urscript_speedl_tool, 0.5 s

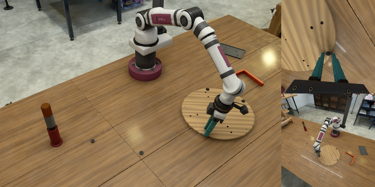R 267 840 722, -20 98 4, -22 0 -97, 23. Camera 867, 0 67 75, 100 -1 0

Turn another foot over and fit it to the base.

speedl(in_tool([-0.016, 0.013, -0.016, 0.01, 0.09, 0.02]), a=5)
rq_move(180)
